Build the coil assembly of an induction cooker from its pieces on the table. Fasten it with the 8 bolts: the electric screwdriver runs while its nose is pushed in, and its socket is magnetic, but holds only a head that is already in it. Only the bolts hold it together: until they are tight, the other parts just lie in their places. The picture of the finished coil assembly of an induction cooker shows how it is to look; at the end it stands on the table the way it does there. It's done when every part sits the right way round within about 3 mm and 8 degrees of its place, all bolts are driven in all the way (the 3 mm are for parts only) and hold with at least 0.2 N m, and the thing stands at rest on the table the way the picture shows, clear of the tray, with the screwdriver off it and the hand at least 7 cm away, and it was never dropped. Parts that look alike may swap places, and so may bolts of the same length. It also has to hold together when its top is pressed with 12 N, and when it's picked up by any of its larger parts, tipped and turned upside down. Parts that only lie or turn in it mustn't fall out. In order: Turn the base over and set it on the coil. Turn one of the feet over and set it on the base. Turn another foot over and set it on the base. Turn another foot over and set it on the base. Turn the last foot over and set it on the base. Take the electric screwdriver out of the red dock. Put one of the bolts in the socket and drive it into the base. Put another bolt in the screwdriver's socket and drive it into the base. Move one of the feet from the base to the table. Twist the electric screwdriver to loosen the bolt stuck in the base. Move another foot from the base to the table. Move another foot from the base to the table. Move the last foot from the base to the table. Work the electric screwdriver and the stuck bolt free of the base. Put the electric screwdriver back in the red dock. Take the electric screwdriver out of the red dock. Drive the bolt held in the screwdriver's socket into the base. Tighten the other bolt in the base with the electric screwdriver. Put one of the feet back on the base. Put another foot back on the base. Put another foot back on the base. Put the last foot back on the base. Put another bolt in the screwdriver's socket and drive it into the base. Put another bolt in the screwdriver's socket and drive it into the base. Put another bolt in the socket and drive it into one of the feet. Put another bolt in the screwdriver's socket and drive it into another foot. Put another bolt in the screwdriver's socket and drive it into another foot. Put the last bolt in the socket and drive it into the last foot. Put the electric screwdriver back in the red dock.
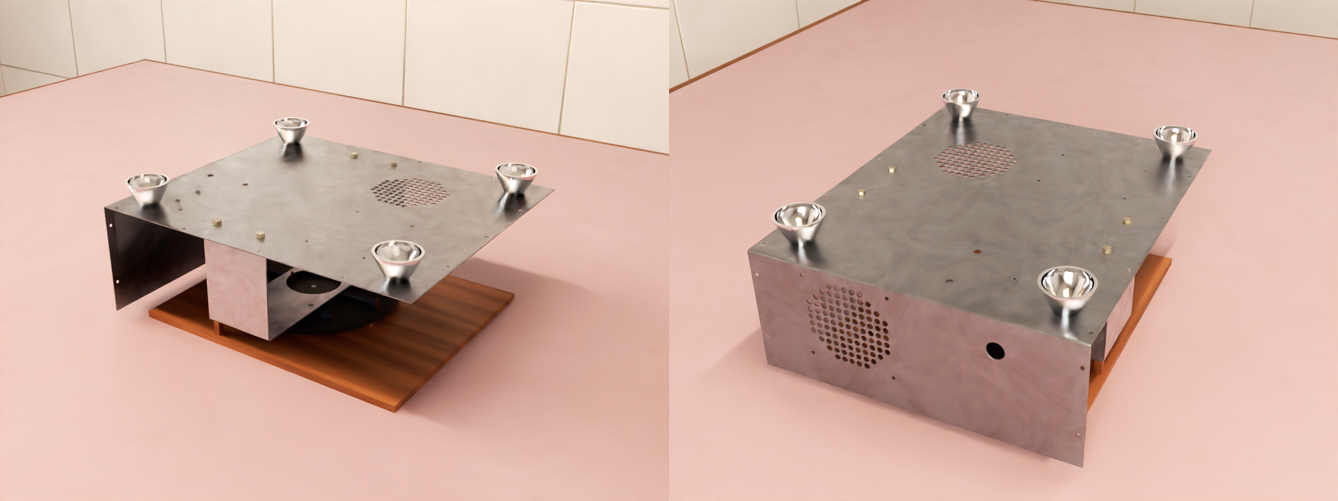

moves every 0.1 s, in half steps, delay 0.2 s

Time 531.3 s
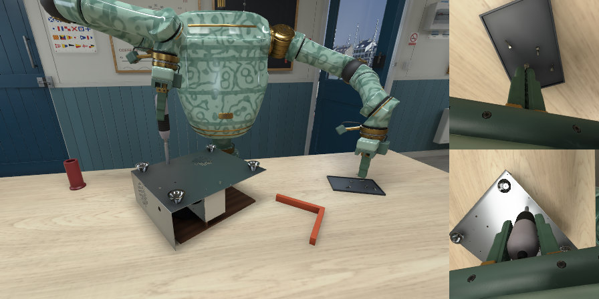C521 R457531392482598497483500598031e399458406 L610581400500600500569500572002e626503467

hold
hold
hold
hold
hold
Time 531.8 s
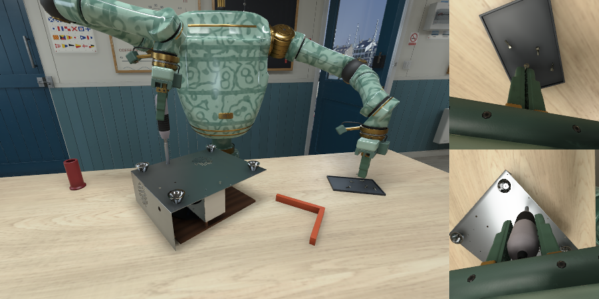C521 R457531392482598497483500598031e399458406 L610581400500600500569500572002e626503467

hold
hold
hold
hold
hold
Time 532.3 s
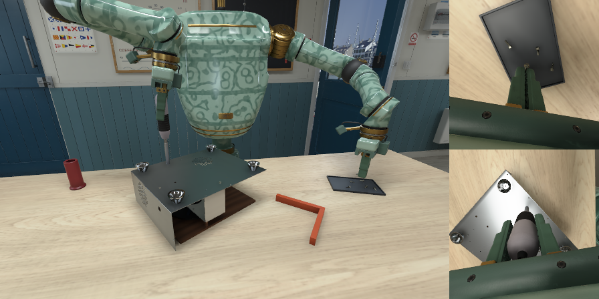C521 R457531392482598497483500598031e399458406 L610581400500600500569500572002e626503467

hold
hold
hold
hold
hold
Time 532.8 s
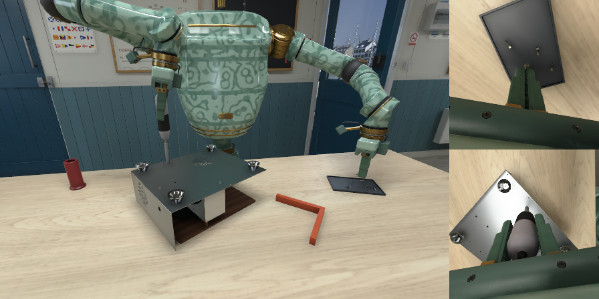C521 R457531392482598497483500598031e399458406 L610581400500600500569500572002e626503467

hold
hold
hold
hold
hold
